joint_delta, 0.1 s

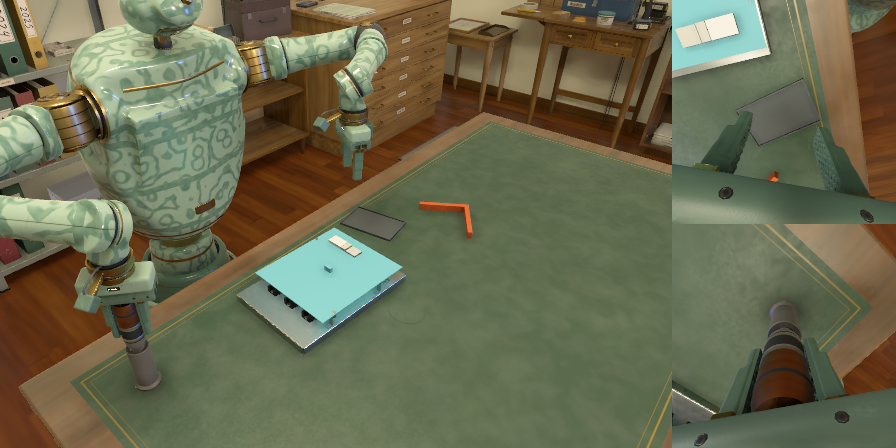R joints 111 72 -105 113 -121 100 49, 455 -366 137, 0 -1 -100, -64 -77 0, 38. L joints 115 59 -101 124 -117 105 -89, 428 249 181, 0 0 -100, -87 50 0, 60. Torso joints 248. Base. Camera 1128 -602 775, -55 62 -57, 75 66 -1

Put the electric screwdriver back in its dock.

R494498500498499494503490 L500500500499500500500500
